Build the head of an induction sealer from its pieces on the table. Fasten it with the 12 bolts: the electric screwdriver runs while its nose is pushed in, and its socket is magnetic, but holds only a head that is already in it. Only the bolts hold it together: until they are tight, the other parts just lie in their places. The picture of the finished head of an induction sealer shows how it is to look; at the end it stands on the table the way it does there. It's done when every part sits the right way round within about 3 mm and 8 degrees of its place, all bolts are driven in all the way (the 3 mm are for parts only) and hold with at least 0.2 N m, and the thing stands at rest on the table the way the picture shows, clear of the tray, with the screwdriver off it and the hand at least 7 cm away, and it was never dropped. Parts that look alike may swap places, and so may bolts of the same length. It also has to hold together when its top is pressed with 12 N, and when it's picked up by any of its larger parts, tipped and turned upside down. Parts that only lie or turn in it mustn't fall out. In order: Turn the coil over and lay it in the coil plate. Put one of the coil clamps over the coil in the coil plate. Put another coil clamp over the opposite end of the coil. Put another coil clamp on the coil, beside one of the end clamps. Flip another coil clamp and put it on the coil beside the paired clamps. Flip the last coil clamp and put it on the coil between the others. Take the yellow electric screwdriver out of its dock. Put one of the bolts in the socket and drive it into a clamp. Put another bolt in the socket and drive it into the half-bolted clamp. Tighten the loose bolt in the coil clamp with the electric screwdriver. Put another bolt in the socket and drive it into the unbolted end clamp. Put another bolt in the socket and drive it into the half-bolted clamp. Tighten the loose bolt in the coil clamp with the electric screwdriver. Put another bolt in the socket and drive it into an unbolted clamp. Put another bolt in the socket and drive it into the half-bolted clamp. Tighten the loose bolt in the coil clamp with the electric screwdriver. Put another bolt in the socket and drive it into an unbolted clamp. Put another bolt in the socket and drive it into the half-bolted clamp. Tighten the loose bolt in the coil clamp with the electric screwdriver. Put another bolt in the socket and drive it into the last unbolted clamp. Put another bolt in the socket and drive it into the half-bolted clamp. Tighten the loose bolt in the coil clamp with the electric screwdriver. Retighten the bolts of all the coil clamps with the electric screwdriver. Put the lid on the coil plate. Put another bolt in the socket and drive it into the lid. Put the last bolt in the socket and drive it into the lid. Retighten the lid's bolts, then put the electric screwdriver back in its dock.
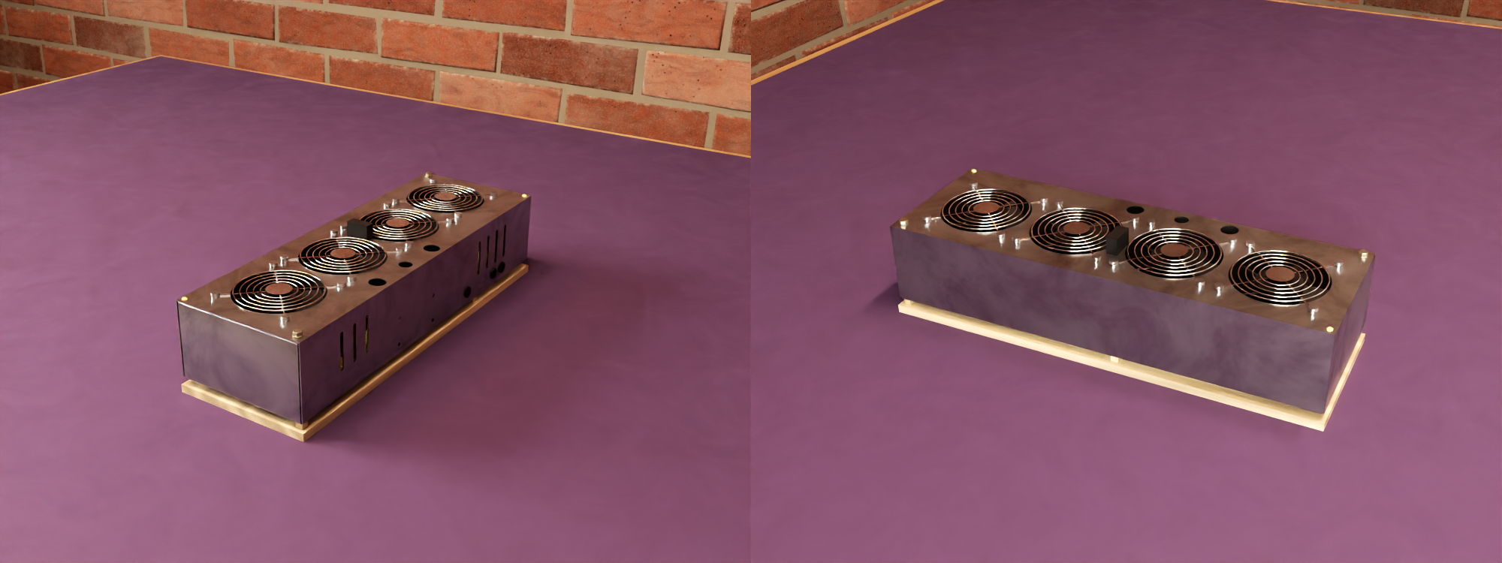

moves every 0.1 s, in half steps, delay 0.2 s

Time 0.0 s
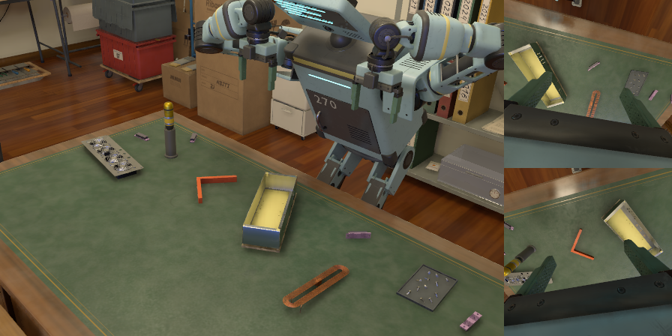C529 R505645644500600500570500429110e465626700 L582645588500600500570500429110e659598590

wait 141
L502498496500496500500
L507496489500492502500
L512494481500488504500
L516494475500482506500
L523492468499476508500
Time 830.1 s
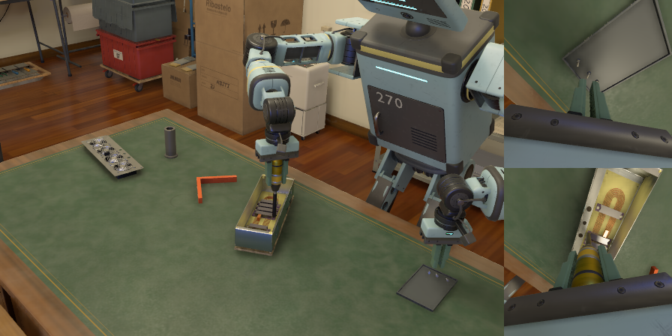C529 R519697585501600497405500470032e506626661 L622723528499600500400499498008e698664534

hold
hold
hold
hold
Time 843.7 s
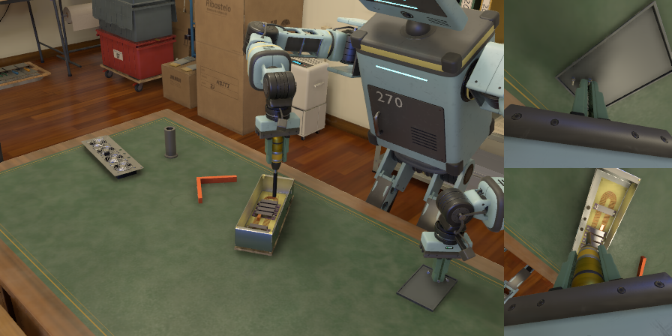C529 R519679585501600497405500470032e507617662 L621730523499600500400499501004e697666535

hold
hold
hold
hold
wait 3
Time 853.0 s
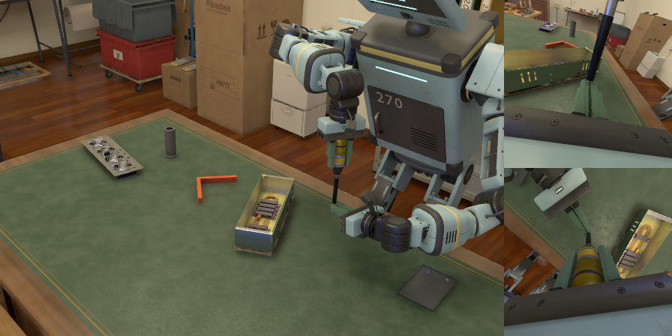C529 R558670563502600497405501470032e527612636 L557703564444518581582501557002e660690548

R502502500 L500496500
R500504502
R498506504
R498510502
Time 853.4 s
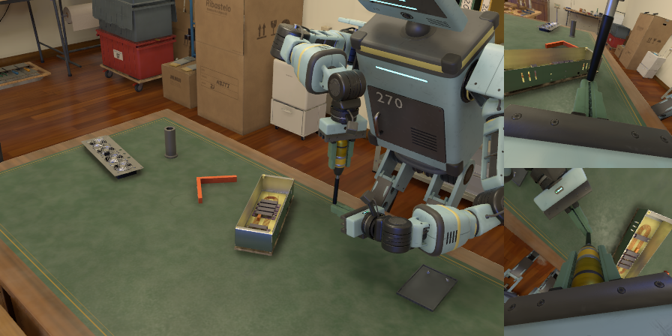C529 R558670563501600497405500470032e527611635 L557703564444518581582501557002e660690548

R500512500
hold
R502508498
hold
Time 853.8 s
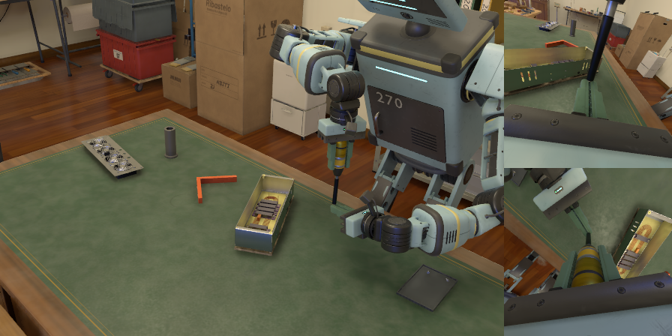C529 R558671563501600497405500470032e527612635 L557703564444518581582501557002e660690548

R500506500
R500502502
R500498502
R500496500
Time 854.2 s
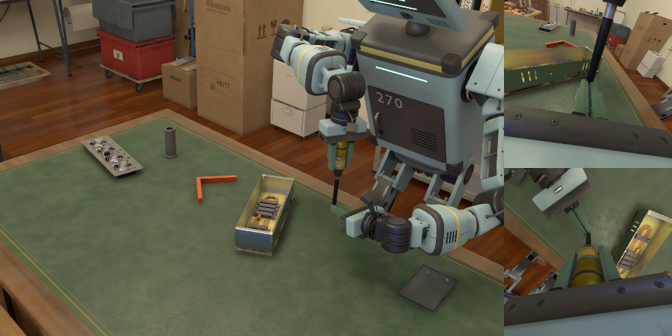C529 R558671563501600497405500470032e527612635 L557703564444518581582501557002e660690548

R500498500
hold
hold
hold
hold
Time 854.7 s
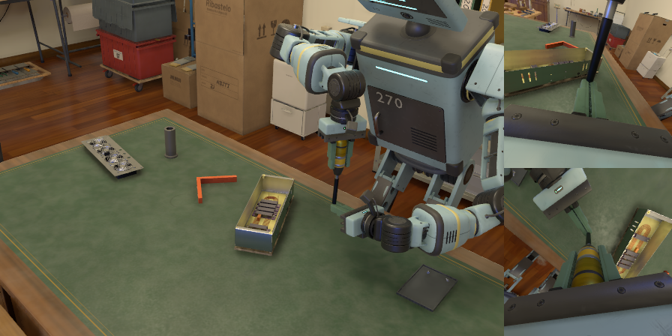C529 R558670563501600497405500470032e527611636 L557702564444518581582501557001e660690548

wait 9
L500500500500500500514
L500500500500500500511
hold
hold
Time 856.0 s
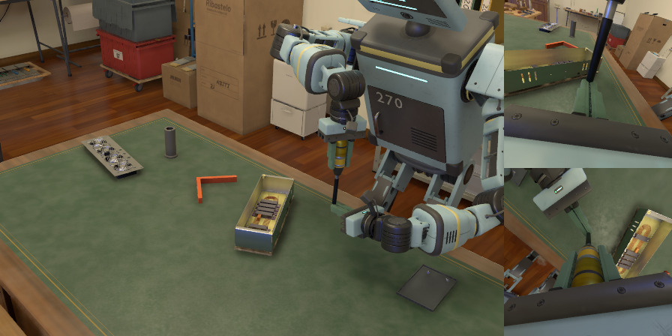C529 R558671563501600497405500470032e527612636 L557702564444518581582501557009e660690548

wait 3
R500494500
R500488500
R500482500
R502478500
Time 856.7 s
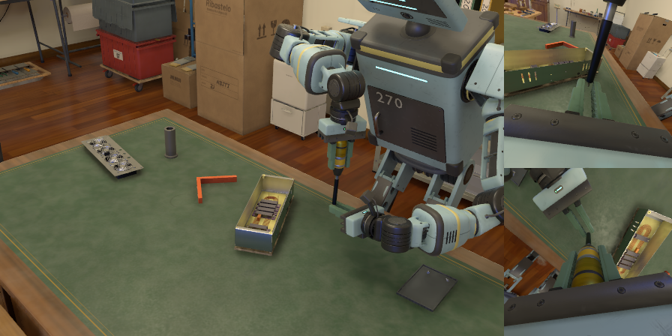C529 R558670563501600497405500470032e527611636 L557702564444518581582501557012e660690548

R502482500
hold
hold
hold
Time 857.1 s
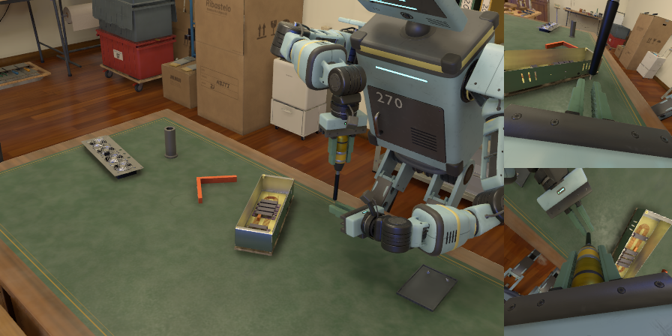C529 R558667563501600497405500470032e527610636 L557702564444518581582501557012e660690548

hold
R500498500
hold
hold
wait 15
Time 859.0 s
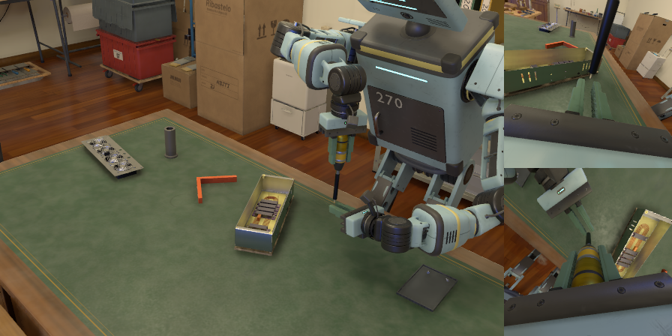C529 R558667563501600497405500470032e527610636 L557702564444518581582501557012e660690548

hold
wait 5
R498498502
R490500505
R477502510
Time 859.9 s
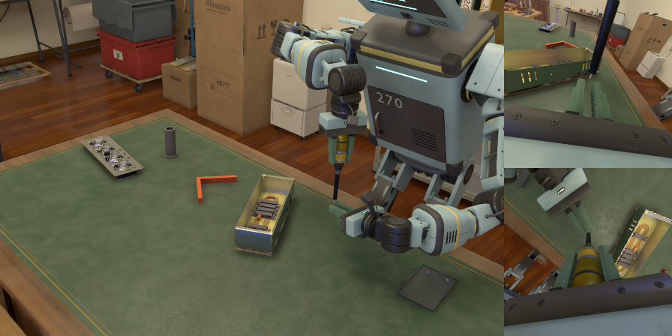C529 R558667563501600497405500470032e527610636 L557702564444518581582501557012e660690548

R458508521
R437512531
R421512538
R411512541
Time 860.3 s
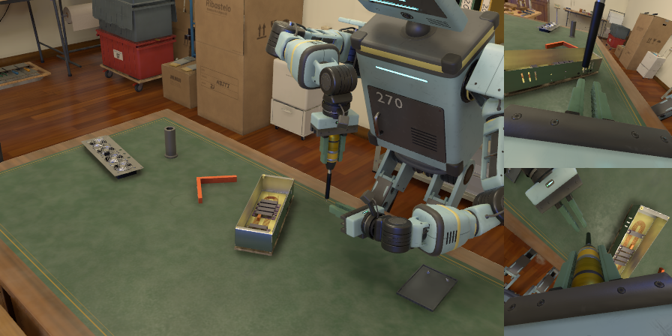C529 R549669568501600497405500470032e521611641 L557702564444518581582501557012e660690548

R407514541e458506555
R405518541 Le500498496
R403516541
R403518541e468512552
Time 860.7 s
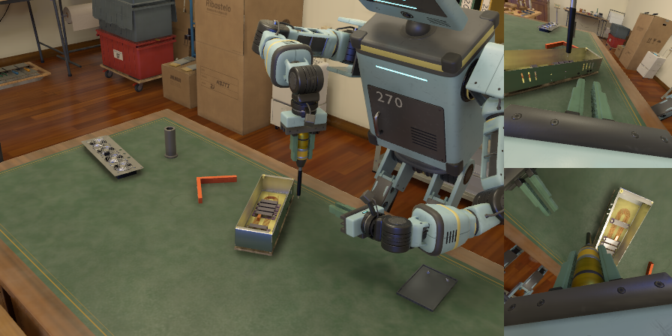C529 R529672577501600497405500470032e512613654 L557702564444518581582501557012e660689548

R407506537
R419514536
R438526527
R458542521
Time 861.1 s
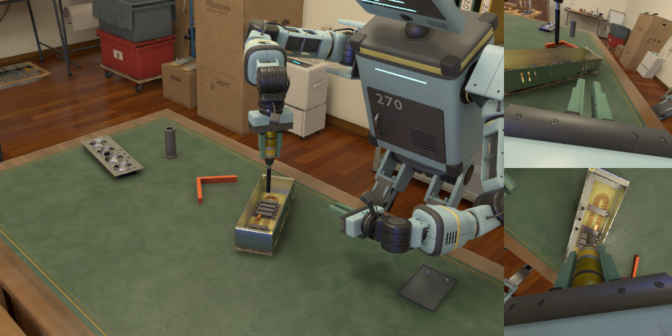C529 R512675585501600497405500470032e507615662 L557703564444518581582500557012e661691547

R477550510
R492548503
R500530500
R502510500
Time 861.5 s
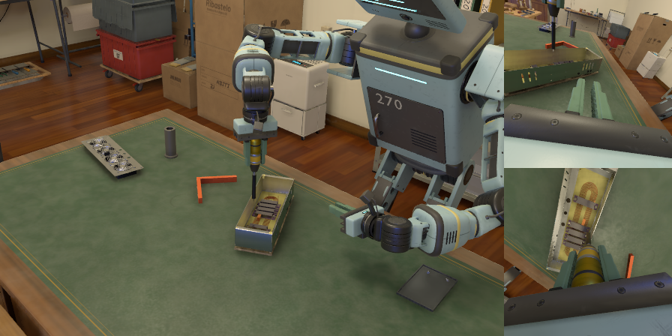C529 R504685588501600497405500470032e504620667 L557702564444518581582501557012e661691547

hold
R500498500
hold
hold
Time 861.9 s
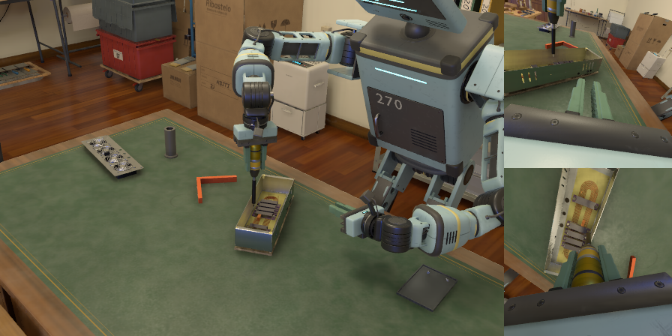C529 R504687589501600497405500470032e504622666 L557702564444518581582501557012e661691547

hold
hold
hold
hold
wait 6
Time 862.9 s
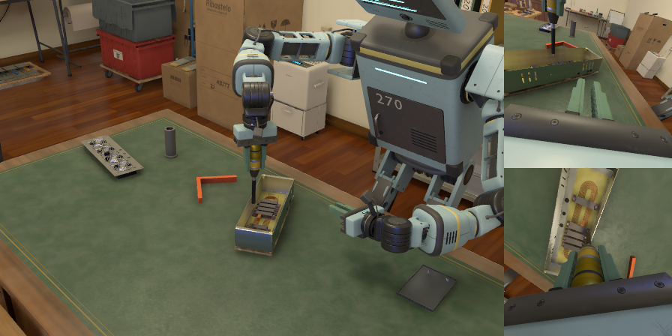C529 R504687588501600497405500470032e504622666 L557702564444518581582501557012e661691547

R502506502
R502516502
R502526504
R502530504
R502528504
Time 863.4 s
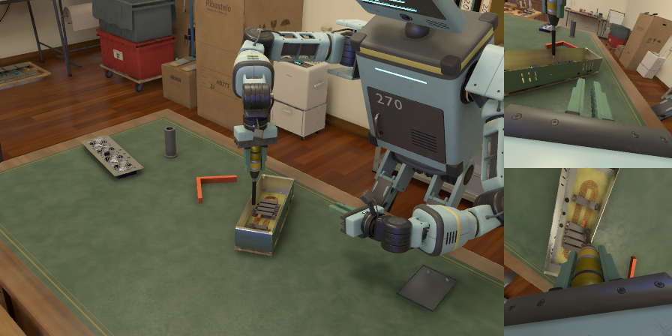C529 R504690589501600497405500470032e504624666 L557702564444518581582501557012e661691547

R500518502
R500508500
R500502500
hold
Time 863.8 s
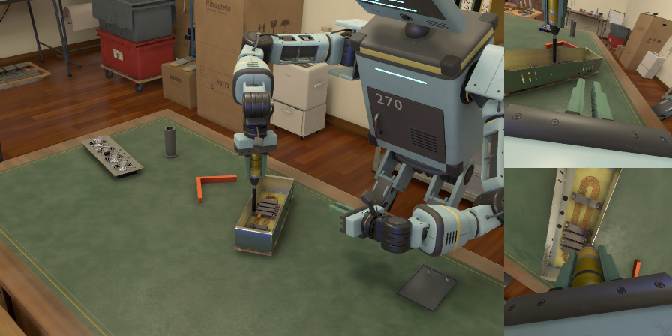C529 R504695589501600497405500470032e504626667 L557702564444518581582501557012e661691547

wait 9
R500498498
R498500496
hold
R500498498
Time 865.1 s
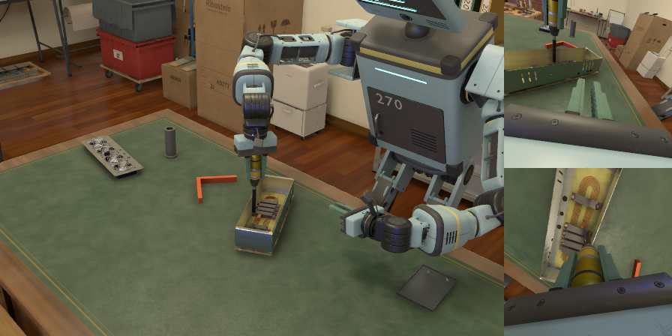C529 R504695589501600497405500470032e504626666 L557702564444518581582501557012e661691547

R500498500
R500500500
R500502500
R502504500
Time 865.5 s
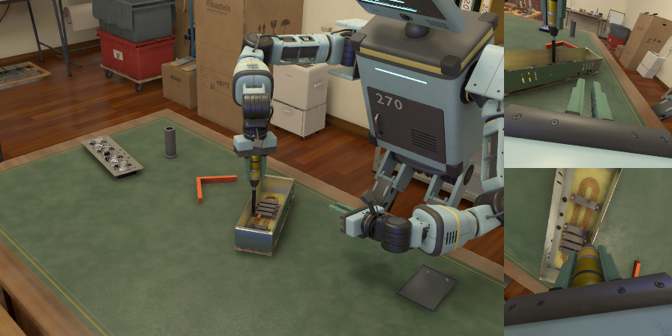C529 R504696589501600497405500470032e504627666 L557702564444518581582501557012e661691547

R502502502
R504502504
R502502500
R500502496
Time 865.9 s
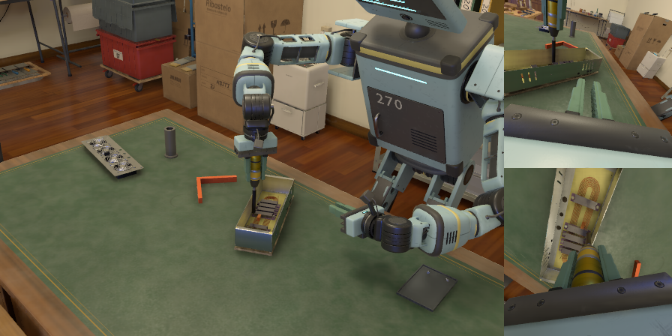C529 R504696589501600497405500470032e504627666 L557702564444518581582501557012e661691547

R502502496
R502502500
hold
R500500502
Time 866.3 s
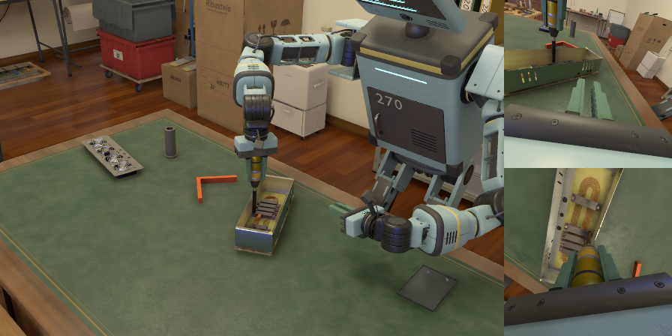C529 R504696589501600497405500470032e504627666 L557702564444518581582501557012e661691547

hold
R500500500
hold
hold
hold
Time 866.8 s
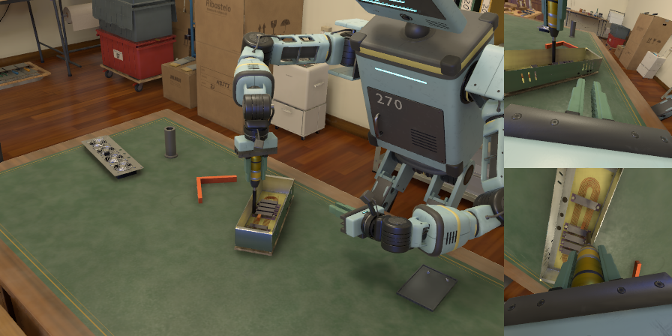C529 R504696589501600497405500470032e504627666 L557702564444518581582501557012e661691547

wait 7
R500502500
R500506500
R500510500
R502512500e502500496
hold
R502510500
hold
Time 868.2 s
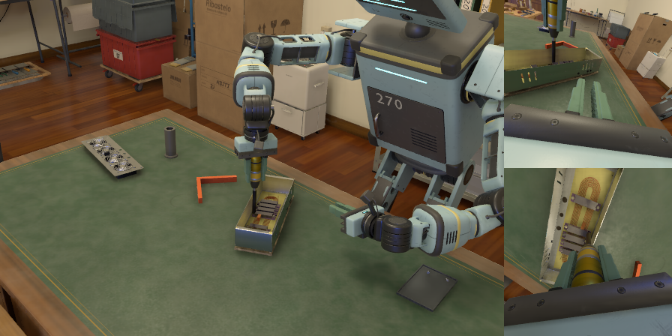C529 R504697589501600497405500470032e504626665 L557702564444518581582501557012e660690547

hold
R500508500
hold
hold
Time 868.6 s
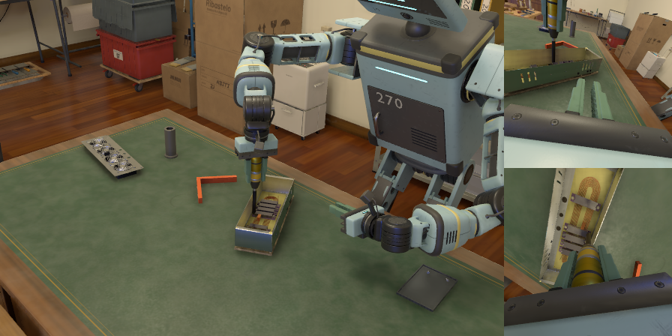C529 R504697589500600497405500470032e504627665 L557702564444518581582501557012e660690547

hold
R500510500
hold
R502510500
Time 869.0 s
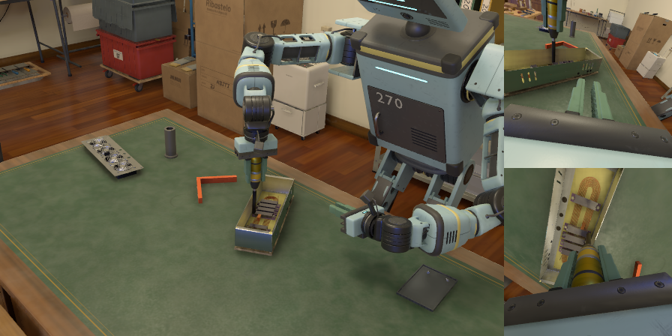C529 R504697589501600497405500470032e504627665 L557702564444518581582501557012e661690547

R502510500
hold
R500510500
hold
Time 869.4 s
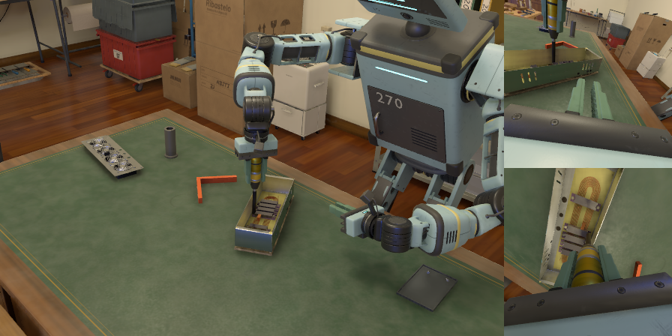C529 R504697589501600497405500470032e504627665 L557702564444518581582501557012e661690547

hold
hold
hold
hold
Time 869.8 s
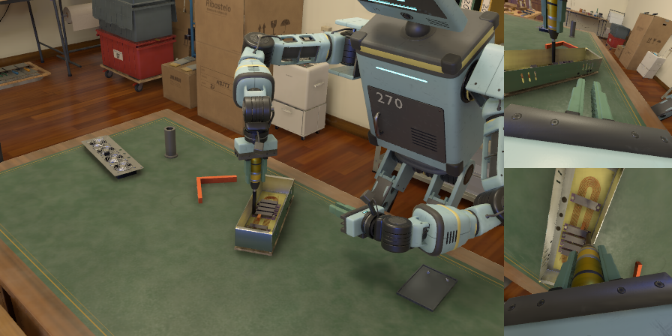C529 R504697589501600497405500470032e504627665 L557702564444518581582501557012e661690547

hold
R500510500
hold
hold
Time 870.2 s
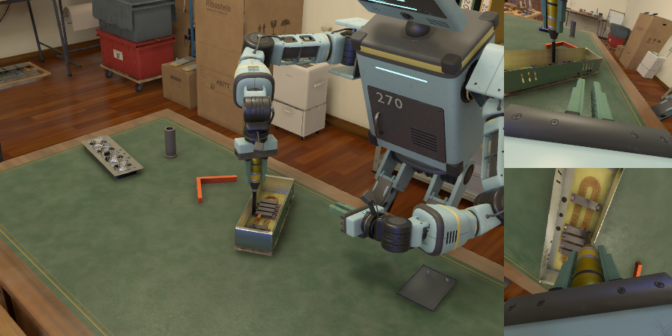C529 R504698588501600497405500470032e504627665 L557702564444518581582501557012e661690547

hold
hold
hold
hold
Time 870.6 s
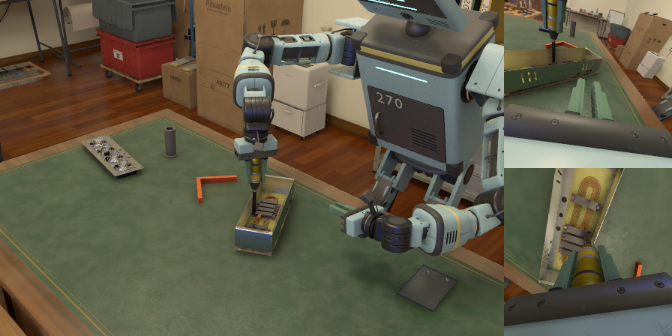C529 R504698588501600497405500470032e504627665 L557702564444518581582501557012e661690547

hold
hold
hold
L500500500
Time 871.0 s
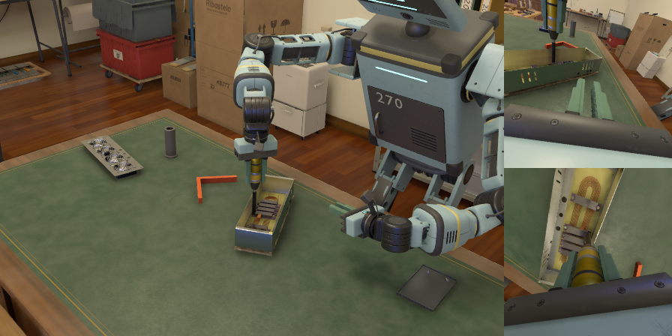C529 R504698588501600497405500469032e504627665 L557702564444518581582501557012e661690547

hold
R502504500
R502498500
R502498500
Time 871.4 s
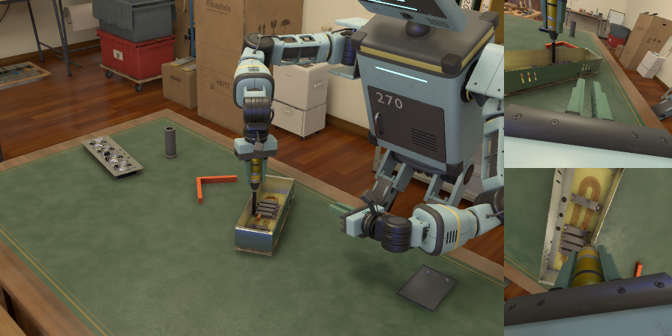C529 R504698588501600497405500470032e504627665 L557702564444518581582501557012e661690547

R502500500
R502504500
R502512500
R500514500
